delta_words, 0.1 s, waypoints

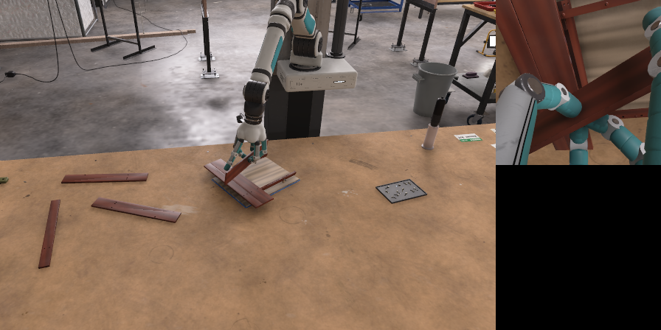R 1 762 1157, -10 99 -9, 88 5 -47, 4, tips 0 -9 133, 90 -29 145, 6 9 133, -6 8 133, -96 -32 142. Base. Camera 864, 0 56 83, 100 0 0

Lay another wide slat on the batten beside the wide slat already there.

R left 2 up 5 near 1 tipaway 2 cw 21 tipright 5 close 4t500506495i500500500m498495496r503494495l498500498 B500500500
